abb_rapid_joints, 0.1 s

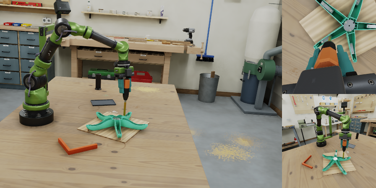R joints 16 25 35 92 -46 76 52, 451 51 182, 12 -13 -99, -74 -67 0, 36. Camera 527 -1404 626, 1 95 -30, 100 2 7
MoveAbsJ [16.3,24.5,35.1,92.3,-46.4,76.5,52.1], vmax, fine, tool0;
g_MoveTo 35.8;

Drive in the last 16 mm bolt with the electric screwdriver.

MoveAbsJ [16.1,24.5,35.0,92.0,-46.5,76.9,51.9], vmax, fine, tool0;
g_MoveTo 25.8;
